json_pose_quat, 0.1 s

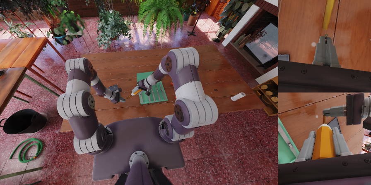R 378 -27 959, 1 64 -77, 0 77 64, 35. L 371 88 837, -1 -57 -82, -100 1 1, 2. Base. Camera 9 -8 1590, 49 -6 -87, -12 -99 0
{"right": {"position": [0.378, -0.027, 0.959], "rotation": [0.005, 0.001, 0.940, 0.342], "gripper": 0.035}, "left": {"position": [0.371, 0.088, 0.837], "rotation": [0.215, 0.674, -0.676, 0.207], "gripper": 0.002}, "base": [0.000, 0.000, 0.000]}

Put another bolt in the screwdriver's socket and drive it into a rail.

{"right": {"position": [0.377, -0.027, 0.958], "rotation": [0.005, 0.001, 0.939, 0.343], "gripper": 0.025}, "left": {"gripper": 0.000}}
